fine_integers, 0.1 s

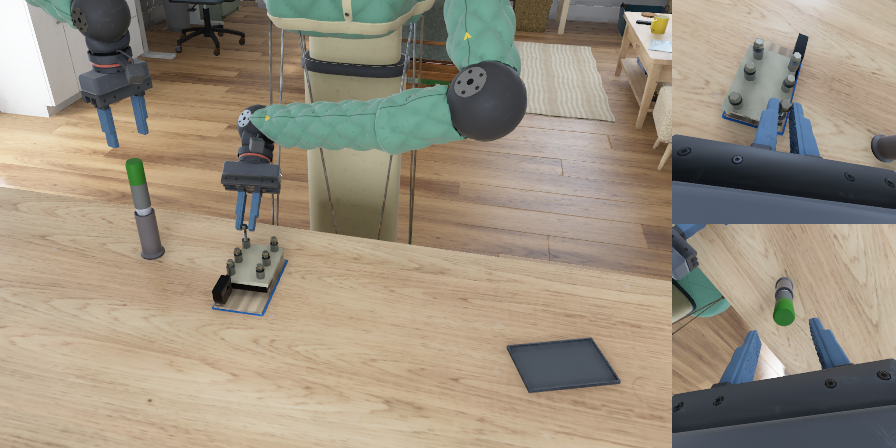R 557 -268 265, 0 0 -100, 94 -34 0, 56. L 524 -73 81, 76 10 -64, 15 -99 3, 14. Base. Camera 1413 334 721, -81 -21 -55, -24 97 0
55687,-26793,26541,-25704,-17998,-3,5574,52368,-7278,8103,-28009,-2293,-13168,1361,0,0,0

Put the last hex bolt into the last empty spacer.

55684,-26808,26540,-25714,-18006,10,5574,52305,-7461,8133,-28006,-2291,-13163,864,-3,4,-1
